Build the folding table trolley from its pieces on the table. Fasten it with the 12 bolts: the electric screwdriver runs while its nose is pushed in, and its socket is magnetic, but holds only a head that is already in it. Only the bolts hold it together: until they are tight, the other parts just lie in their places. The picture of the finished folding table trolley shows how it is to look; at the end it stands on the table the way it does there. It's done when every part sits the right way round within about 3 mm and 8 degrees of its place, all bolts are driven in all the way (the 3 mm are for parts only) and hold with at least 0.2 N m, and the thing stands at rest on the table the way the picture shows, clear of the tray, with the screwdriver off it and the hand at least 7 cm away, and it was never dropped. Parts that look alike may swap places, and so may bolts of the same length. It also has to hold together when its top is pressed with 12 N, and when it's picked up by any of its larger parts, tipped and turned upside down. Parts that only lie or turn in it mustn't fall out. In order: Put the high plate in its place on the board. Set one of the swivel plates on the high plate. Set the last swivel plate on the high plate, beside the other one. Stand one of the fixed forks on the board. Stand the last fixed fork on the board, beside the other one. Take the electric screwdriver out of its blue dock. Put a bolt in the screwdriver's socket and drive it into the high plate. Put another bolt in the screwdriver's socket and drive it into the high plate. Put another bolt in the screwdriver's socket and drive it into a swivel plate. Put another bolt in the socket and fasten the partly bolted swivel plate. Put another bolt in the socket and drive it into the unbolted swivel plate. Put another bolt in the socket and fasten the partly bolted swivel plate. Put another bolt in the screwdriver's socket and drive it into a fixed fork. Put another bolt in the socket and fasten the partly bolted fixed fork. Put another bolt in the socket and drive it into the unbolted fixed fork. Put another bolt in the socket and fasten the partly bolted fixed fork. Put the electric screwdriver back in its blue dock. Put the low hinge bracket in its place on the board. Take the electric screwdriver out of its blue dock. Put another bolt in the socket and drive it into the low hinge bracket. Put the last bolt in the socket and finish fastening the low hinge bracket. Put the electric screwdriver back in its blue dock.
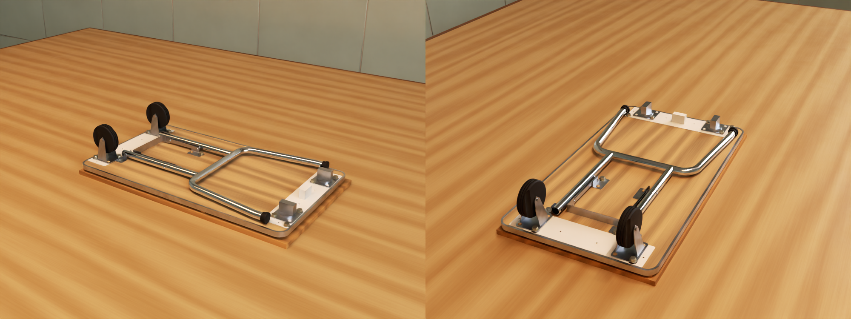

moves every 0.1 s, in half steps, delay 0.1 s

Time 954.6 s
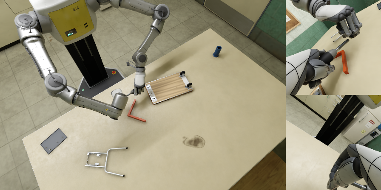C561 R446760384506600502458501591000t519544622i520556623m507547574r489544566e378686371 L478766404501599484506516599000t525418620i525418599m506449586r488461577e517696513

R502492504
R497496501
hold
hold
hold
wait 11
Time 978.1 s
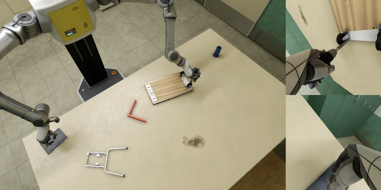C561 R345768320510600501462504407000t518540622i519563624m507546580r489543571e303647360 L582747430589531532484455588000t525418620i525418598m506449586r488461576e523665505

hold
L499498502
hold
L497498501
hold
hold
hold
hold
hold
hold
hold
L499496502
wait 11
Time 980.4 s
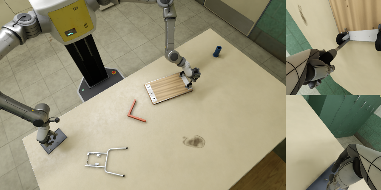C561 R345768320510600501462504407000t518540622i519563624m507546580r489543571e303647360 L582748431589531532484455588000t525418620i525418598m506449586r488461576e523665505

hold
L497500501e499500487
L497502501
L497502501500500500500
L499504502501500498500
L499506502
L499508502501500498500
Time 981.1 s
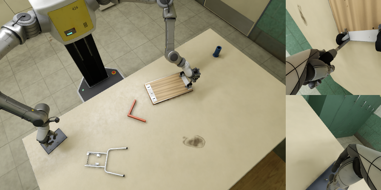C561 R345768320510600500462504407000t518540622i519563624m507546580r489543571e304647360 L582748430590530533483455588000t525418620i525418598m506449586r488461576e523665504

hold
L501506503
hold
L500506504
L498506506
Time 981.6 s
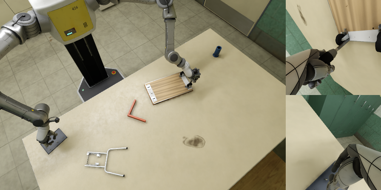C561 R345768320510600501462504407000t518540622i519563624m507546580r489543571e304647360 L582749430590530532483455588000t525418620i525418598m506449586r488461576e522665504

L497506505502500497500
L498506503
L499506502
L501506503
hold
